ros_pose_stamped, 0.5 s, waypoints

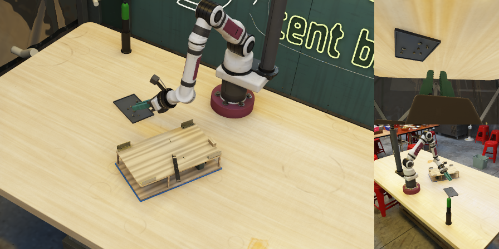R 308 -235 87, 0 -80 -60, 100 -3 5, 11. Camera 1498 624 1301, -66 -36 -66, -52 85 5
pose: {position: {x: 0.3076, y: -0.2349, z: 0.0873}, orientation: {x: 0.650, y: 0.613, z: -0.308, w: 0.327}}
gripper: {position: 0.0111}

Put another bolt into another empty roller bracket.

pose: {position: {x: 0.2618, y: -0.2761, z: 0.0315}, orientation: {x: 0.606, y: 0.600, z: -0.371, w: 0.368}}
